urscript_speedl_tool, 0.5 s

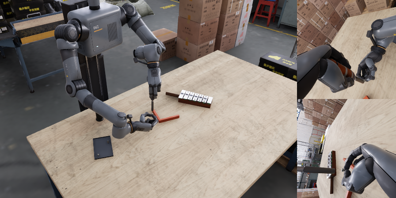R 13 900 1074, 39 -8 92, 83 47 -30, 0, tips 18 40 107, 25 54 108, 6 45 64, -14 43 57. L 14 755 1074, 0 100 5, -14 -5 99, 21, tips 17 -27 124, 25 -64 124, 6 -65 124, -14 -43 56. Base. Camera 991, 0 59 81, 100 1 0

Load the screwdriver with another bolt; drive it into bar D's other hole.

speedl(in_tool([0.001, 0.000, 0.001, 0.00, 0.00, 0.00]), a=5) # right
rq_move(255) # right
set_thumb([0.000, 0.000, 0.000]) # right
set_index([0.000, 0.000, 0.000]) # right
set_middle([0.000, 0.000, 0.000]) # right
set_ring([0.000, 0.000, 0.000]) # right
speedl(in_tool([0.007, -0.013, 0.033, 0.00, 0.01, 0.00]), a=5) # left
rq_move(238) # left
set_thumb([0.000, 0.000, 0.000]) # left
set_index([0.000, 0.000, 0.002]) # left
set_middle([0.000, 0.000, 0.000]) # left
set_ring([0.000, 0.000, 0.000]) # left
set_base([0.000, 0.000, 0.000])
